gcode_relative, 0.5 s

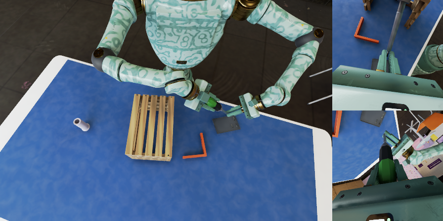R 479 116 333, 7 80 -59, -82 38 43, 34. L 454 238 189, 11 -69 -72, -99 -16 1, 7. Base. Camera 766 -79 910, -40 0 -92, -4 100 2

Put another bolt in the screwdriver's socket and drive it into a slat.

T1 G91 G1 X10.5 Y-20.0 Z16.1 A-2.1 B-0.3 C-0.7 S24.0
T2 G91 G1 X-1.0 Y17.0 Z3.7 A2.5 B0.5 C6.4 S8.6
